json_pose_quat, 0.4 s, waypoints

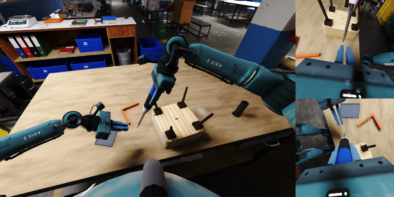R 460 -1 290, -9 34 -94, 98 18 -3, 31. L 423 116 146, 23 -83 -50, -96 -26 0, 9. Base. Head 2 43. Camera 112 3 617, 73 3 -68, 4 -100 0
{"right": {"position": [0.460, -0.001, 0.290], "rotation": [0.146, -0.632, -0.754, -0.103], "gripper": 0.031}, "left": {"position": [0.423, 0.116, 0.146], "rotation": [0.304, 0.689, -0.525, 0.397], "gripper": 0.009}, "base": [0.000, 0.000, 0.000], "head": [0.036, 0.752]}

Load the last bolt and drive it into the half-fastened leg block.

{"right": {"position": [0.523, -0.060, 0.295], "rotation": [0.096, -0.640, -0.759, -0.069], "gripper": 0.000}, "left": {"position": [0.415, 0.182, 0.200], "rotation": [0.211, 0.756, -0.560, 0.265], "gripper": 0.040}, "head": [0.039, 0.752]}
